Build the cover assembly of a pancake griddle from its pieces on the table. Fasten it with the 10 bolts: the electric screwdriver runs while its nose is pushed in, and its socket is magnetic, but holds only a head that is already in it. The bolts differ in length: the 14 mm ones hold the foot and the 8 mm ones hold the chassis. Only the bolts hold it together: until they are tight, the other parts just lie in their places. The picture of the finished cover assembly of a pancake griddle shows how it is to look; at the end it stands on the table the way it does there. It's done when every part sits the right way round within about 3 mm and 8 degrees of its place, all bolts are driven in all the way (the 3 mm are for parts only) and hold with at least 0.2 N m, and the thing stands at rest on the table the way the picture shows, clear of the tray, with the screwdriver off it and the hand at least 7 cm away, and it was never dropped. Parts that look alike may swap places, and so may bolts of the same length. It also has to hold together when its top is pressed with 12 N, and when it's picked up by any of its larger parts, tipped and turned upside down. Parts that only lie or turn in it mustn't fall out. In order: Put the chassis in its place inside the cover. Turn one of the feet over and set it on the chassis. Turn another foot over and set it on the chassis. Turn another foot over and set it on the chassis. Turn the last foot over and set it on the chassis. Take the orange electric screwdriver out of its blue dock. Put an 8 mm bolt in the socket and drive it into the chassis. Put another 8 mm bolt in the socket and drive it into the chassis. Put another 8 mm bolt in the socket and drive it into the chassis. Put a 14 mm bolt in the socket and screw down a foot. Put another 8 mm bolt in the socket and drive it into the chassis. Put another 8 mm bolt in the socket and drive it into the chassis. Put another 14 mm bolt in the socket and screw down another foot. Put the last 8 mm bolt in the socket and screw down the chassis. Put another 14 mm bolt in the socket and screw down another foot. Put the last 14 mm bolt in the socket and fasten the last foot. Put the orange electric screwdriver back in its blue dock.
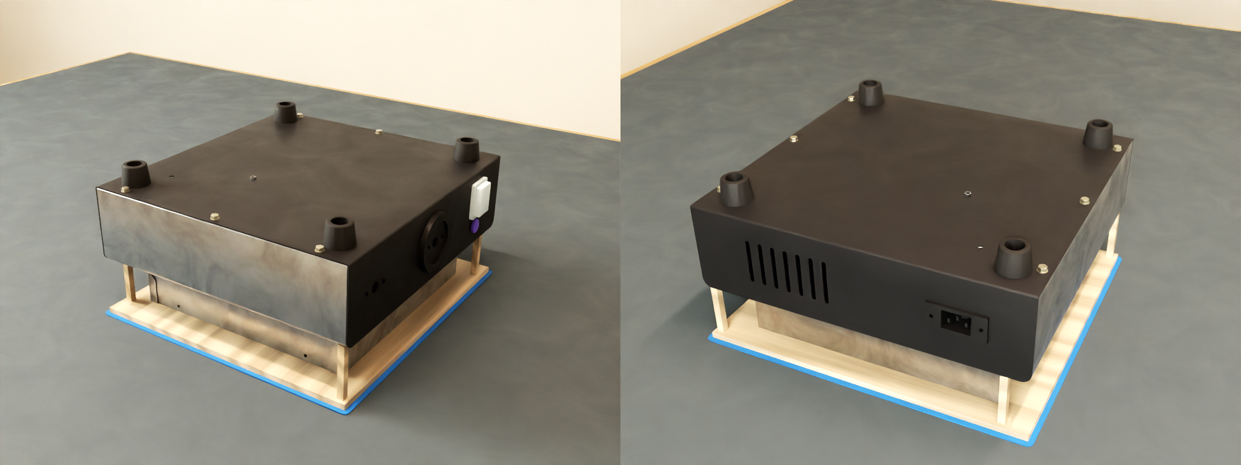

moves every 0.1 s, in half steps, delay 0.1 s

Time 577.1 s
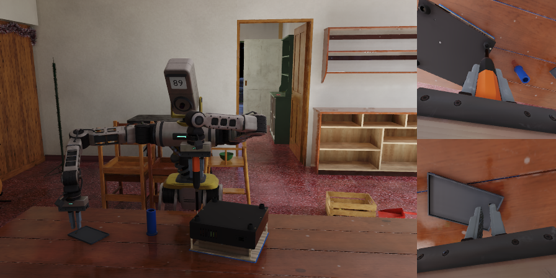C513 R361671590502600500400502503014e347589657 L489607564501600500400501507027e549564602

hold
hold
hold
hold
hold
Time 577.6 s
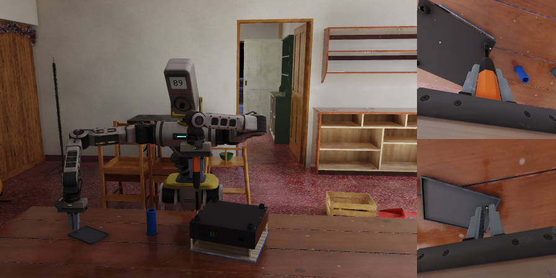C513 R360672590500600500400500504011e348589656 L489607564501600500400501507027e549564602

hold
hold
hold
hold
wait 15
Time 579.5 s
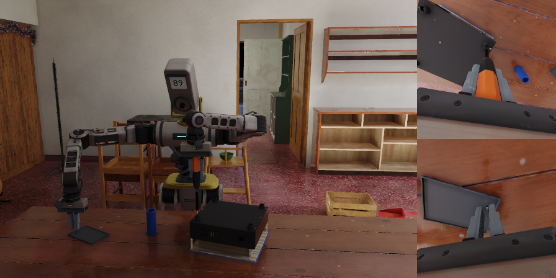C513 R360672590500600500400500504011e348589656 L489607564501600500400501507027e549564602

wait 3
R500502500500498500500 L500500497
R501504499500496500500 L500502492
R500510497500494500500 L499506490
R500514497500492500500 L500510492
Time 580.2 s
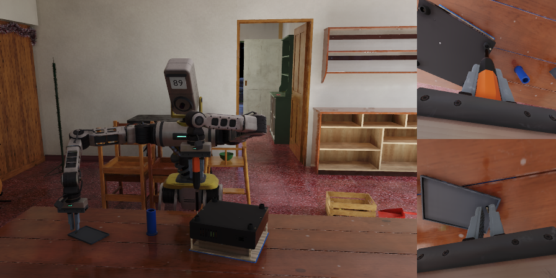C513 R360672590500600500400500503011e348589656 L489607564501600500400501507027e549564602

R499514499 L501512493
R500514500500496500500 L501512496
R500512500 L501512499
R500510500499500499503 L500508500
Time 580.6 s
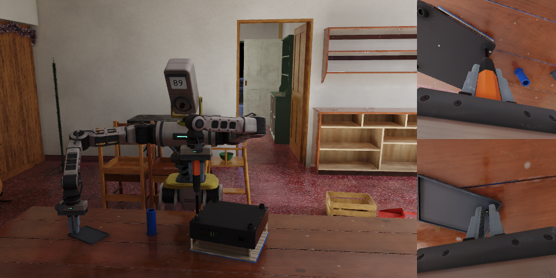C513 R360675590500600500400500498011e348590654 L490610562501600500400501507027e549566602

R501508499 L500504500
R500506500500500500495 L500504500
hold
R500500500
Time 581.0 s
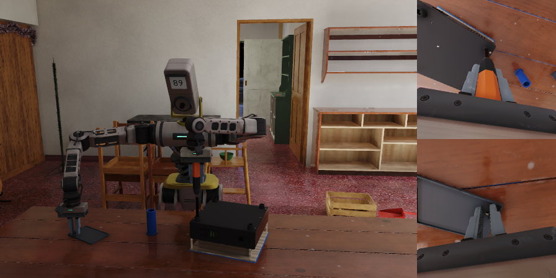C513 R360677590501600500400501498014e348591654 L490611562501600500400501507027e549566601

hold
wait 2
R500500500500500500503
R500500500500500500503
R500500500500500500496
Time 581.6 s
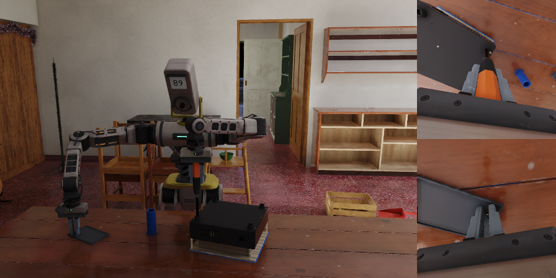C513 R360677590500600500400500498012e348591654 L490611562501600500400501507027e549566601

hold
R501500501500500500497
hold
R503500497
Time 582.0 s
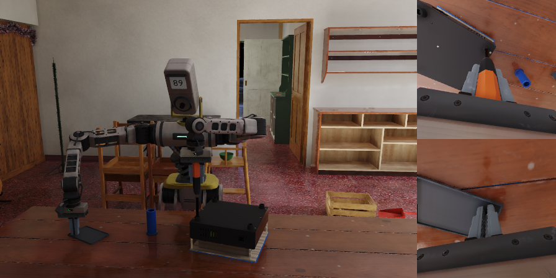C513 R360677590500600500400500498007e348591654 L490611562501600500400501507027e549566601

R506500494
R510498493
R513498493
R511498492
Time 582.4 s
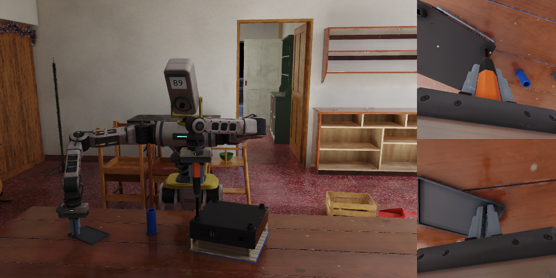C513 R361677589500600500400500498006e349591653 L490611562501600500400501507027e549566601

R509500494500500500504
R506500497
hold
R500498500
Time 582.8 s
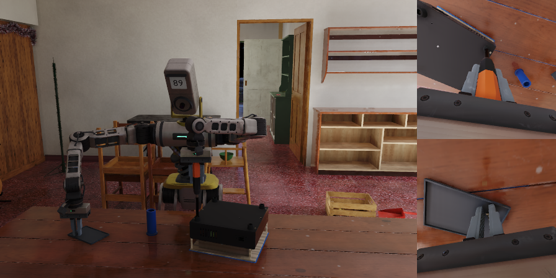C513 R363677587500600500400500498010e349591651 L490611562501600500400501507027e549566601

R500496500
R499486501
R500474506e496484510
R500470514500500500505
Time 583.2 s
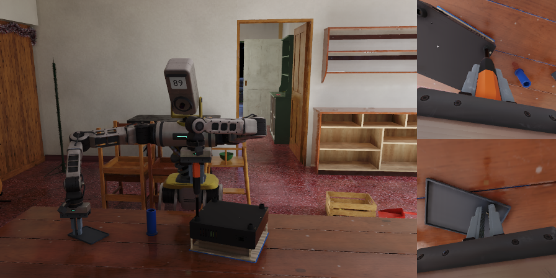C513 R363675588500600500400500498010e349591652 L490611562501600500400501507027e549566601

R500474523
R498490521
R499502516500500500497
R501508510
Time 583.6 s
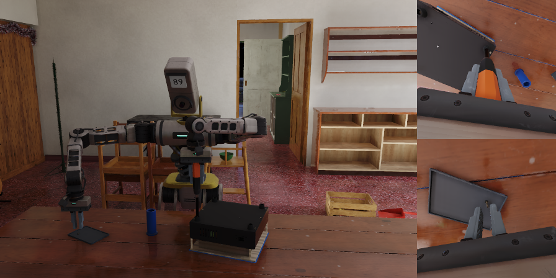C513 R363670591500600500400500498015e347588656 L490611562501600500400501507027e549566601

hold
hold
hold
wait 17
R499504501500502500500
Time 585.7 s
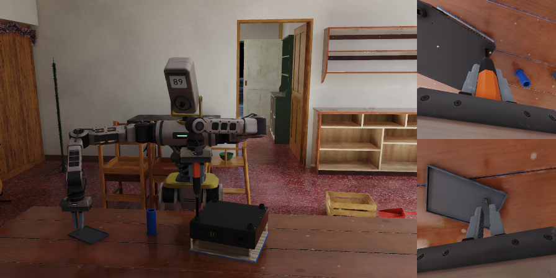C513 R363671592500600500400500498012e347588657 L490611562501600500400501507027e549566601

R499510501499504501500
R499516501499506501500 L500500500
R501518501500506500500 L500504500
R501516501 L501506499
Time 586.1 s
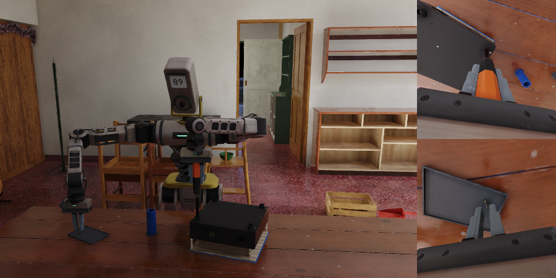C513 R363673593500600500400500501012e347589657 L490611562501600500400501507027e549566601

R501514499 L501504499
R500512500 L499502499
R499512501 L499502499
R499510501
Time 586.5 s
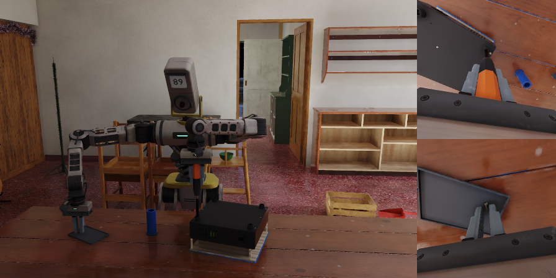C513 R363677593500600500400500503012e348590656 L490613562501600500400501507027e549566601

R500504500500500500488 L501500499
L503502500
hold
R499502499 L501502501
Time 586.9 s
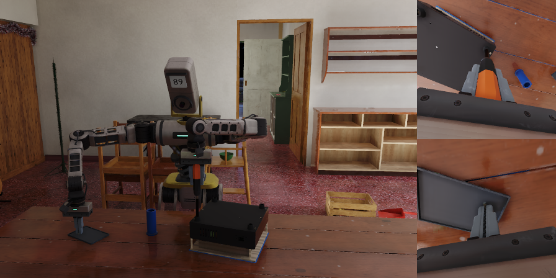C513 R363677593500600500400500502002e348590655 L490613562500600500400500507027e549566601

L500502503
L497502503
L494502500
L494502497
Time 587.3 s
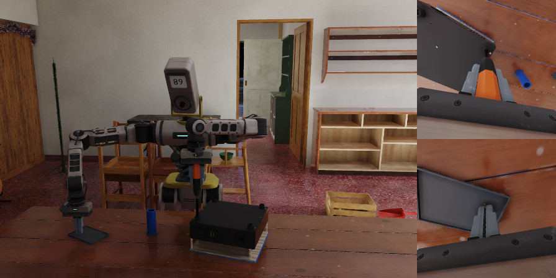C513 R363677593500600500400500502002e348590655 L490613562501600499400501507027e550566601

L499502496
hold
L503502497
L504502499
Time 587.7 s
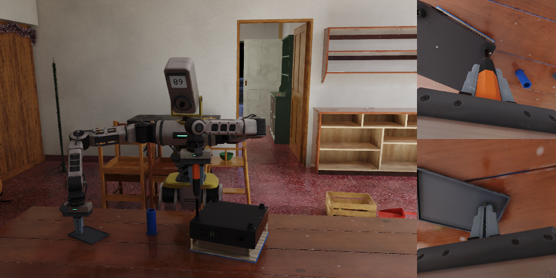C513 R363677593500600500400500502002e348590655 L489613562501600500400501507027e549566601

L504502501
L503502503
L500502503
L499504501
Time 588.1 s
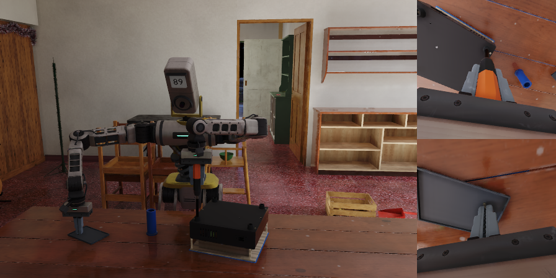C513 R363677593500600500400500502002e348590655 L490613562500600499400500507027e550567601

L497508500
L499510499
L499512499
L499512499
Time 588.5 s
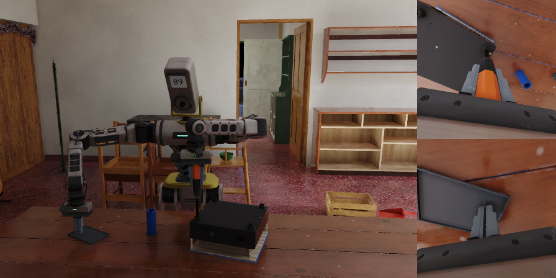C513 R363677593500600500400500502002e348590655 L490613562501600499400501507027e549567601

hold
L499508499
hold
hold
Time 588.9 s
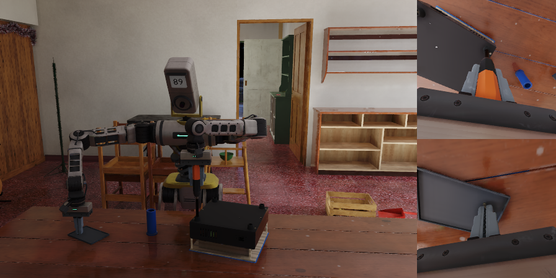C513 R363677593500600500400500502002e348590655 L490614562501600500400501507027e549567601

hold
hold
hold
hold
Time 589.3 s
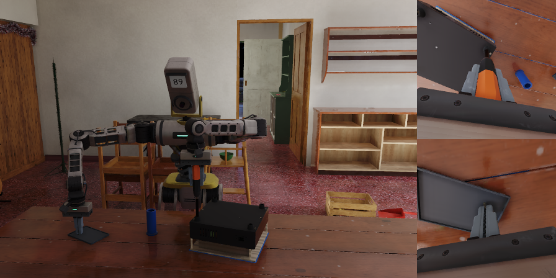C513 R363677593500600500400500502002e348590655 L490614562501600500400501507027e549567601

hold
hold
hold
hold
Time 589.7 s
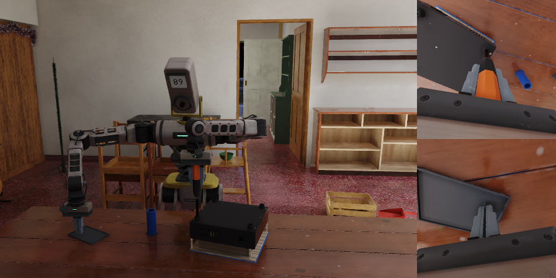C513 R363677593500600500400500502002e348590655 L490614562501600500400501507027e549567601

hold
hold
hold
hold
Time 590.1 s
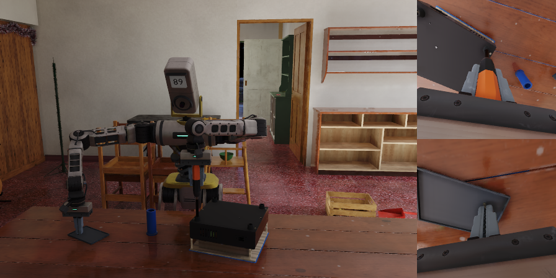C513 R363677593500600500400500502002e348590655 L490614562501600500400501507027e549567601

hold
hold
R500494500 L499508499
R501486501499500499500 L499512499
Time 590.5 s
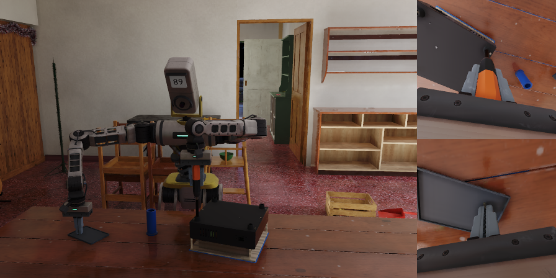C513 R363677593500600500400500502002e348590655 L490614562501600500400501507027e549567601

R517472503496494493500 L500514500
R540462509494486483500
R566458513490474473500 L500512500
R589460516486466463500
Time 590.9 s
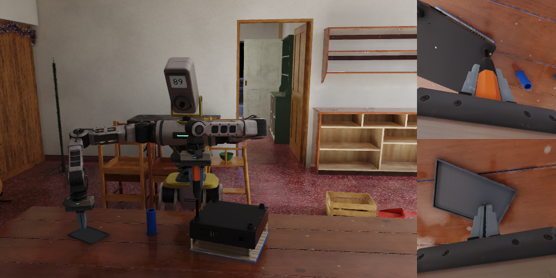C513 R369671594508600497400508495002e347589659 L490615562501600500400501507027e549567601

R603464519480462457500 L499510499
R610466520476462456500
R613466523471462456500
R613466526468462456500
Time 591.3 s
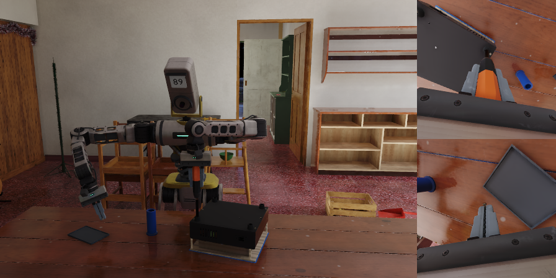C513 R391663598539591488412533465002e345589667 L489615562501600500400501507027e549567601

R609464527466464457500
R609464527463466457500
R607466526459470459500
R606470527456472459500
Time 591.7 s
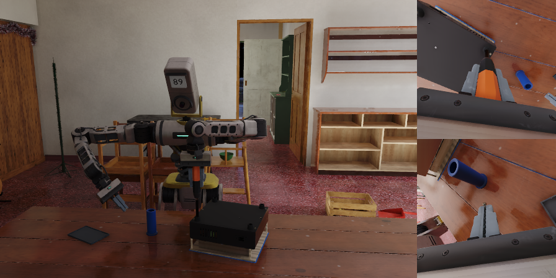C513 R412656604565573481434543438002e344590673 L489615562501600500400501507027e549567601

R606472525455476460500
R605474523454480462500
R597476525454484464500e507532473
R592476527456486467500
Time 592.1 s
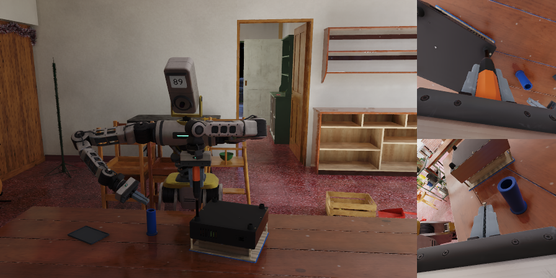C513 R437649610588540475461531413002e344594671 L490615562501600500400501505027e549567601

R589480527455488469500
R590488523453492467500
R576492517459496470500
R554494512470498479500
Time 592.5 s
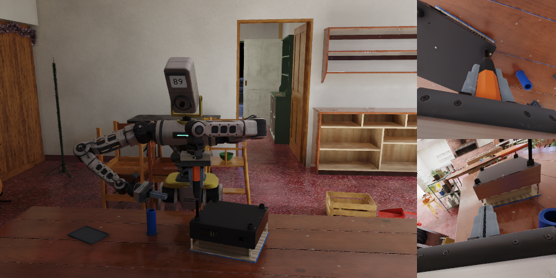C513 R456645615596510474473509404002e348607666 L490615562501600500400501506027e549567601

R531496506483500489500
R514500503493500496500
hold
hold
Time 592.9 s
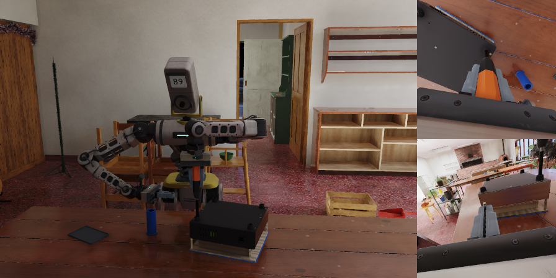C513 R462645616596500474474500404002e352618667 L490615562501600500400501506027e549567601

hold
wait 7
L499504499
L499496499
L499486499
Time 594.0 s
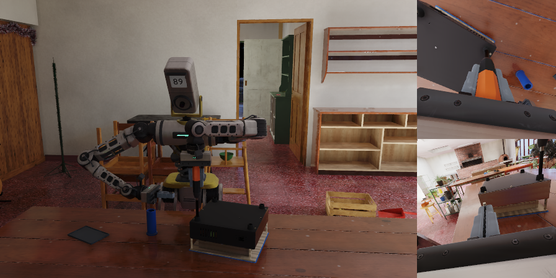C513 R462645617597500474474500403002e352618667 L490614562501600500400501506027e549567601

L497474503
R504500499 L494456511
R511500497 L491454531
R523502494 L486466556
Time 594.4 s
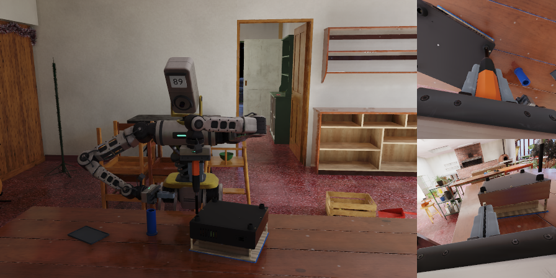C513 R462645616597500474474500403002e352618666 L489608564501600500400501506027e549565601

R535502493 L483478579
R547502488499500501500 L481486595
R552500485 L480490602
R551500483 L481492600
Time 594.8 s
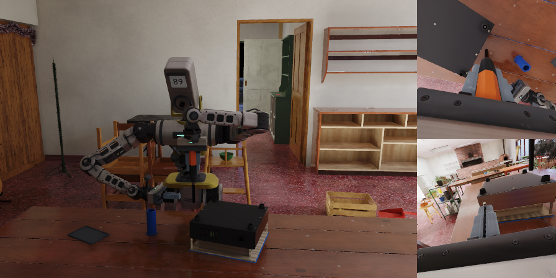C513 R471645614597500474474500403002e356623662 L485604581501600500400501507027e552561604

R544502487 L481490600
R531502492 L481492597e497476508
R516500496 L480494590
R506500497 L481498578
